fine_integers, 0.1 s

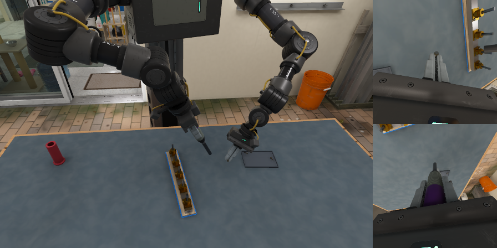R 480 -77 266, -1 43 -90, -99 11 6, 31. L 491 72 83, 5 -52 -85, -57 -72 40, 3. Camera 1005 -327 777, -71 29 -64, 37 93 1
48038,-7664,26596,-18547,21112,4862,3146,49137,7229,8282,25054,-7688,2819,258

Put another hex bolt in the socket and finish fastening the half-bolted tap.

48066,-7651,26632,-18538,21102,4868,40,48754,5304,8819,23240,-11549,4026,49
